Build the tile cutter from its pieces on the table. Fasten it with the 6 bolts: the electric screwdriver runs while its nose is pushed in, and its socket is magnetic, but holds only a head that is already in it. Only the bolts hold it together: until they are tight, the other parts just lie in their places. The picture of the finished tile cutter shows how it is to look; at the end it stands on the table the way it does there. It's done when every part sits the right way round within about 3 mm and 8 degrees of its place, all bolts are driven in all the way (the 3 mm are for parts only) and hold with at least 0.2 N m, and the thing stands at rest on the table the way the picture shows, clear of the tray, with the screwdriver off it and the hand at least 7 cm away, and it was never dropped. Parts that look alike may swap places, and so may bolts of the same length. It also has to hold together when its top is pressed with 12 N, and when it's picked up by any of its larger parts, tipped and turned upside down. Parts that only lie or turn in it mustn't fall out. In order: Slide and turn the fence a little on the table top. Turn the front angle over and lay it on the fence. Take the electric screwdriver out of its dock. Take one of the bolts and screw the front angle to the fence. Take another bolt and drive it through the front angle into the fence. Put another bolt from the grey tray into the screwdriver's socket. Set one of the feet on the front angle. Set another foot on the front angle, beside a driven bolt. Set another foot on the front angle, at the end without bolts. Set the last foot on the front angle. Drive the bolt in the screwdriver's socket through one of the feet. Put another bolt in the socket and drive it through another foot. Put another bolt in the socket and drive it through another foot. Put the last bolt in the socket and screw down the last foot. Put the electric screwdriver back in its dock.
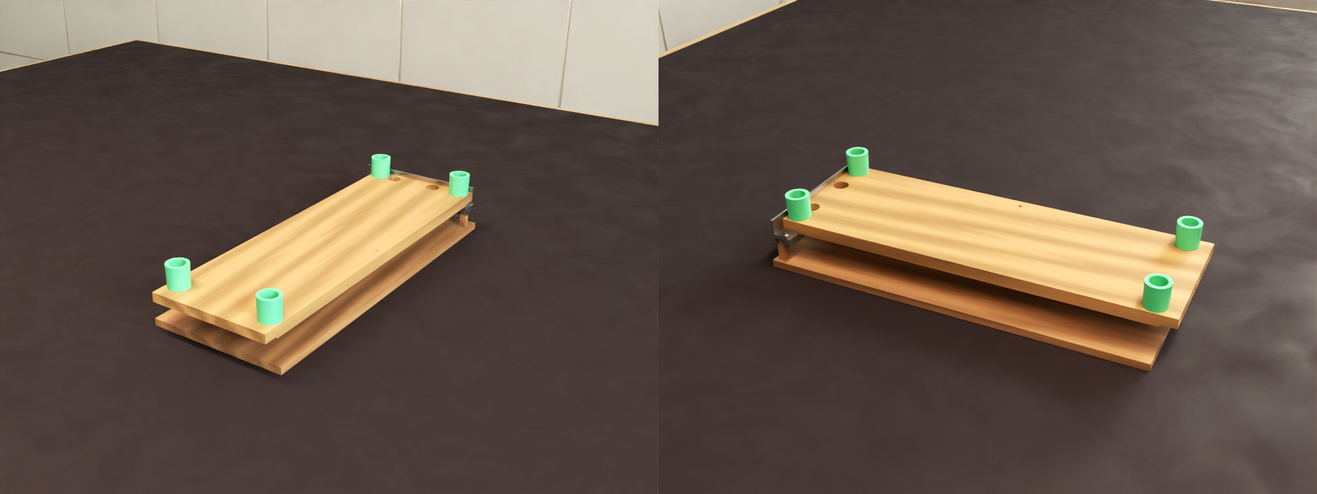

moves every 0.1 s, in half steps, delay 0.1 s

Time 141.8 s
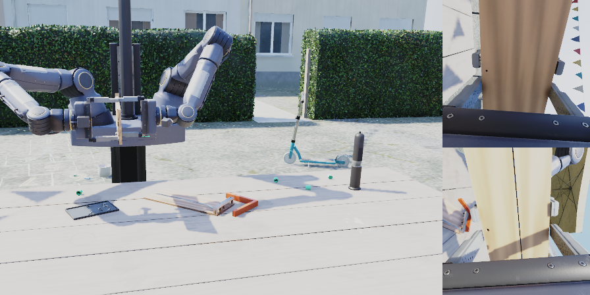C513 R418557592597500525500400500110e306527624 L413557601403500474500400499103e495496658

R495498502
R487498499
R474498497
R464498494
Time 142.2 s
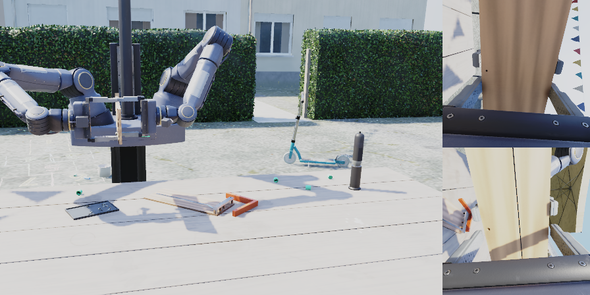C513 R416557592597500525500400500110e304526625 L413557601403500474500400500103e495496658

R455500491
R450500490
R446500490498500503500 L500502504497502496500
R448498491498500508495 L500506509493504492500
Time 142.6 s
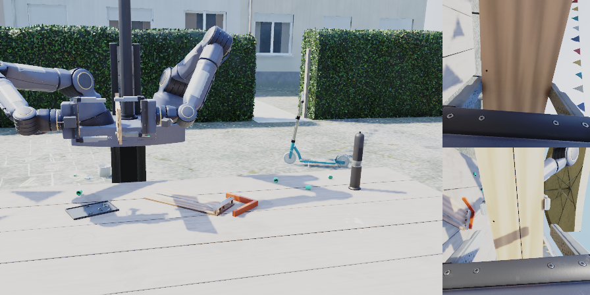C513 R406558590597500525500400500110e300524628 L413558601403500474500400500103e495496658

R451500498497500514500 L499510513487508486500
R456502505495500520489 L501518519484512480500
R461504508493498524500 L503524520482514474500
R464506507492498526500 L505528519481514473500
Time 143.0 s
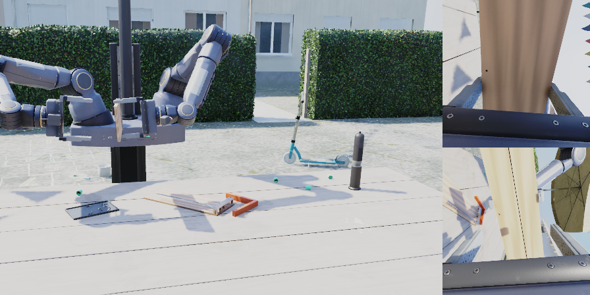C513 R395558589596513524512401503100e298515633 L413561604402510481488401510103e493493658

R462506506492500526500 L510530519478514474500
R461504508493500524495 L512532520480516475500
R462504506493500524500 L513534519480518475500
R462504506492500526495 L515534518480518475500
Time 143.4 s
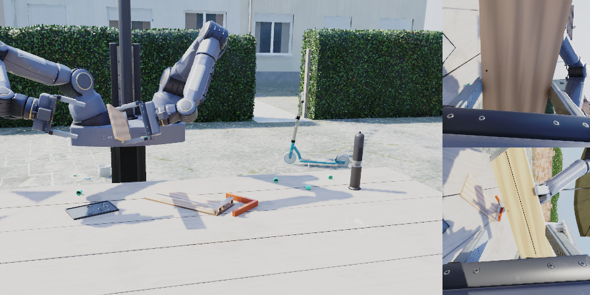C513 R387560591592532523531405507094e298504638 L415568608404527489471408528103e490491658

R461504508492500526500e503462523 L518538517480518475500
R462504506493500524494 L520540518480518475500
R463504504493500524500 L522540517479520477500
R464504507492498526500 L526540515480520478500
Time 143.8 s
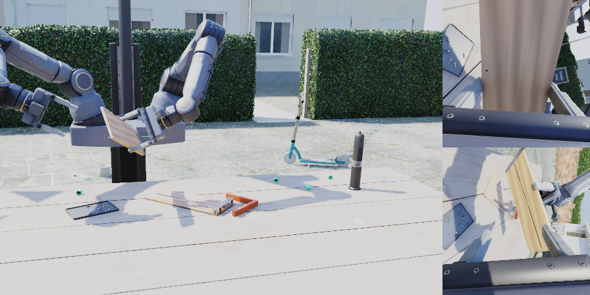C513 R378561591584550521548413512083e300495643 L419577611410543497460421547103e488490658

R461504508492498526500 L527540513480520478500
R462502506493500524495 L527538513480520478500
R460502505492500526500 L531536510480522478500e482496492
R459504507492500526495 L532532509480522478500
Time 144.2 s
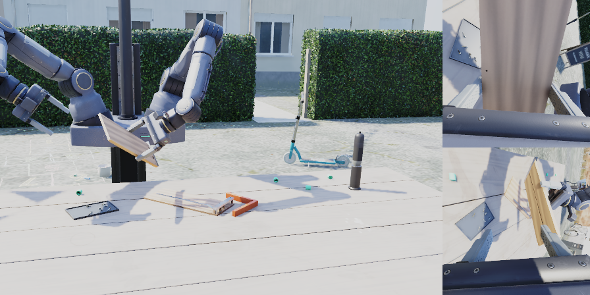C513 R370562593573566519564424516078e303487648 L425586613418558503457437565103e485489657

R458504506493500524500 L532532509482524479500
R458504506493500524497 L534532510482524479500
R457502508492500526500 L536532509482524479500
R458502509492500526500 L539528508481524480500
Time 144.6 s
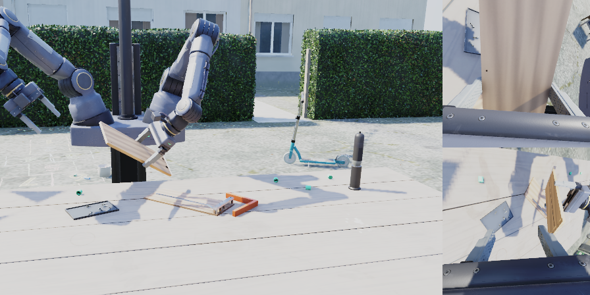C513 R360563594559579515577439519070e306481653 L432594614430571507462454580103e483489656

R461502508492500526500 L539526504483524481500
R461502508492500526500 L540526502484526480500
R458502506492500526500 L541524500484526480500
R456502505493500524500 L539520499483526481500
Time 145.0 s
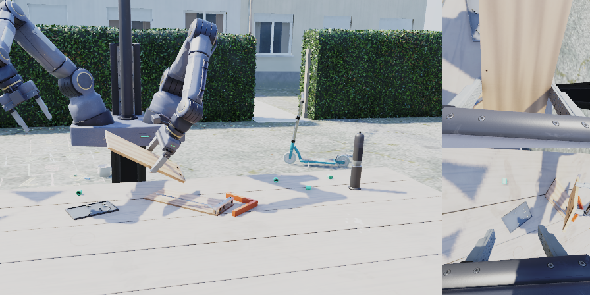C513 R351564595543590511587456522070e309475658 L441601615443582510473470592103e481489655

R456502505493500524500 L543518497484528480500
R456502505492500526500 L543516497486528481500
R455500507494500527500 L542514494486528481500
R457498508495500525500 L543514492486528481500
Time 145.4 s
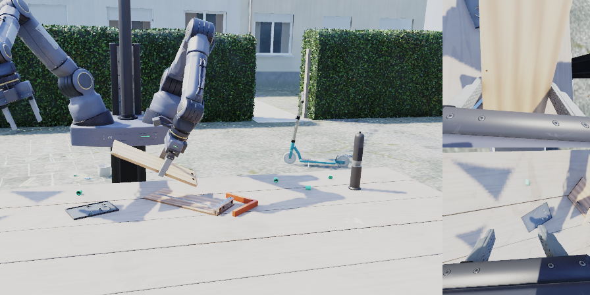C513 R341565596526596506594474523070e313471661 L450605613458590510490485598103e479488654

R458500506493500524500 L542514491487528481500
R459498504492500523500 L542514491489528482500
R464498507493500521500 L543514492489530482500
R473498508495500518500 L546514491487530481500e486504492
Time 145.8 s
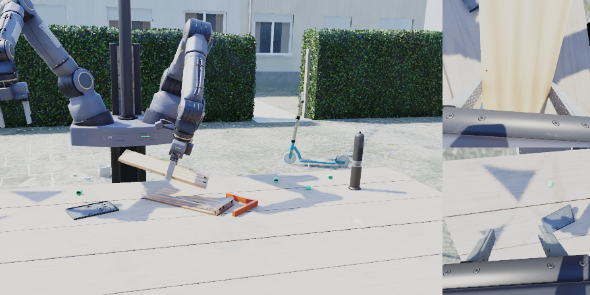C513 R332565597508600502597492524070e315468665 L459609611473596509511494599103e477489653

R482498504498500512500 L545516489487528481500
R487498502499500506500 L544516488489530482500
L542516487491530483500
L540518486492530482500
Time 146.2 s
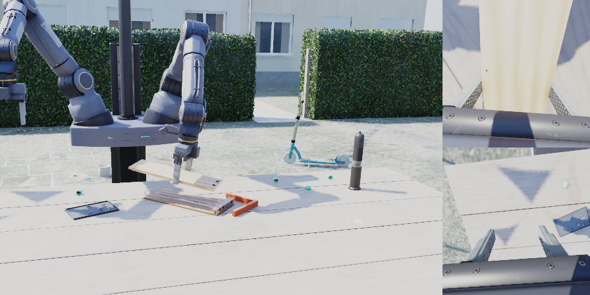C513 R328565597500600500597500524070e316468665 L469613608488599505533500594103e475491651

R501500503 L535526487493526484500
L525536491494520490500
L515534494497510494500
L505528498
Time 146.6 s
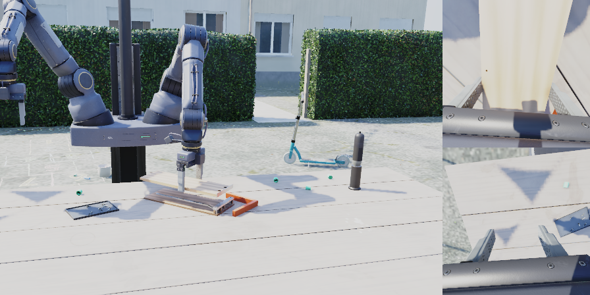C513 R328565597500600500597500524070e316468665 L475620605498600501550500587103e473496647

L502514501
L501502503
hold
hold
hold
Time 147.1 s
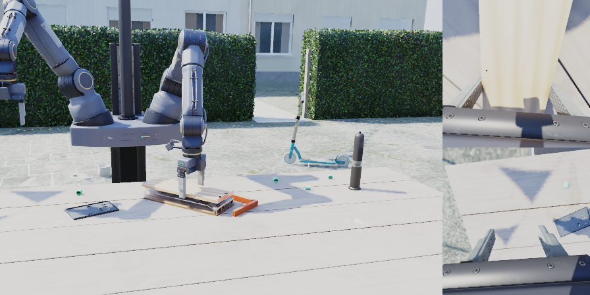C513 R328565598501600500597499524070e316468665 L476623604499600501550500587103e473497646

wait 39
L501500503
L500506504
L498512503
L498514503
L500512504
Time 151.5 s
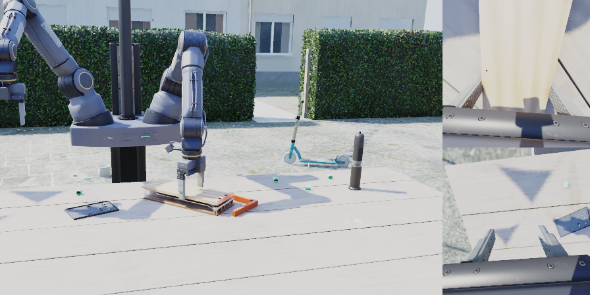C513 R328565597501600500597499524070e316468665 L475626605499600501550500587103e473499645

L501508503
hold
L499502502
hold
